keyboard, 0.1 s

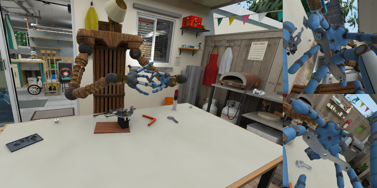R 74 183 1042, 94 2 34, 33 15 -93, 152, tips 0 -87 179, 127 0 172, 0 84 179, -116 0 177. L 76 189 1052, -96 6 -29, 10 -86 -50, 20, tips 0 19 162, 115 0 177, 0 -21 163, -115 0 177. Base. Camera 540, 2 27 96, 100 -7 0

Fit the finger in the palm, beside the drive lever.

R> x15 L> x2 thumb 0 3 1 middle -1 -7 4
